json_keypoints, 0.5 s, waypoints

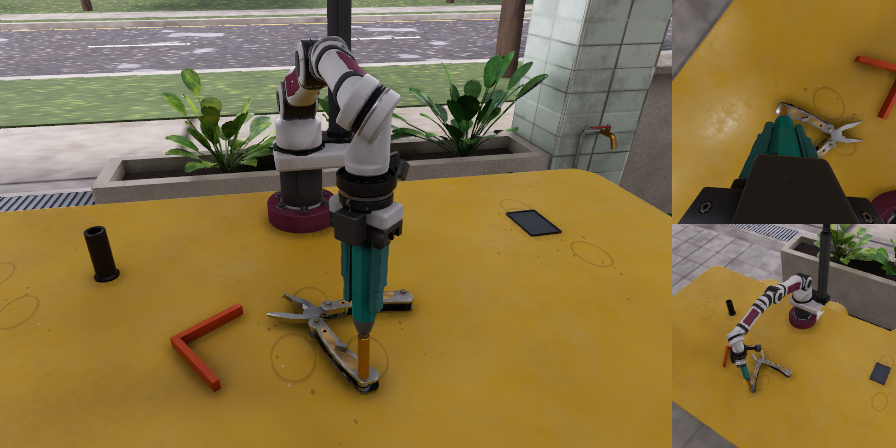R 560 22 170, 2 -1 -100, -75 -66 -1, 30. Camera 1041 -95 548, -87 15 -48, 17 99 0
{"arm": {"points": [557.6, 23.0, 290.2, 578.8, 38.9, 170.5, 541.3, 5.6, 169.9]}}

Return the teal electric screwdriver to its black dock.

{"arm": {"points": [557.2, 23.3, 295.9, 566.8, 28.7, 175.9, 551.9, 15.4, 175.8]}}
